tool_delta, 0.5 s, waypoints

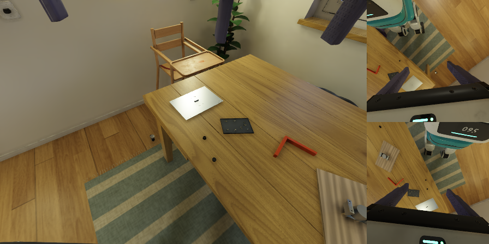R 117 68 206, 0 100 0, -100 0 3, 128. L -229 50 231, 0 100 0, -100 0 4, 128. Base. Camera 1356, 0 76 65, 100 0 0

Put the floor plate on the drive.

R507481500500500506500 L489480499500500506500 B505500444
